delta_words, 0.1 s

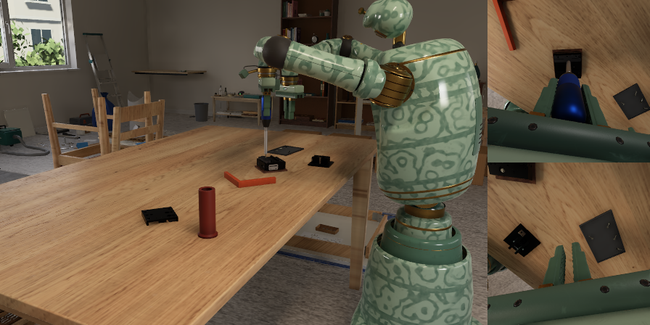R 178 258 1739, 1 100 0, -62 0 78, 12. L 78 217 1564, -1 100 0, -6 0 100, 34. Base. Camera 427, 0 25 97, 100 0 0

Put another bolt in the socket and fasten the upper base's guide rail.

R right 0 L left 1 down 1 near 2 tipaway 0 close 34 B500500500
